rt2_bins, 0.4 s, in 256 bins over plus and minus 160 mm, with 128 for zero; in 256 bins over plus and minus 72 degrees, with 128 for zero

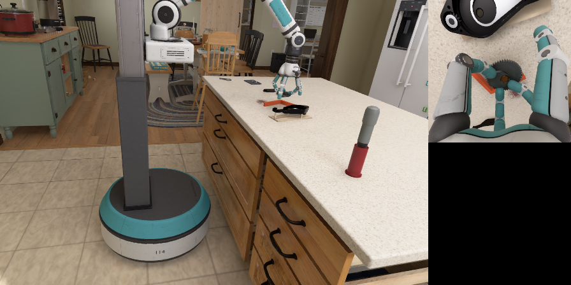R 627 -103 844, -4 -1 -100, -49 87 1, 31, tips 0 -23 131, 89 -29 145, 14 19 132, -13 19 131, -89 -29 145. Base. Camera -51 -1357 1184, 23 88 -41, 97 -23 6

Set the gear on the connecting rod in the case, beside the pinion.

0 145 63 126 128 129 129 229 128 128 128 128 128 128 128 128 128 128 128 128 128 128 128 128 128 128
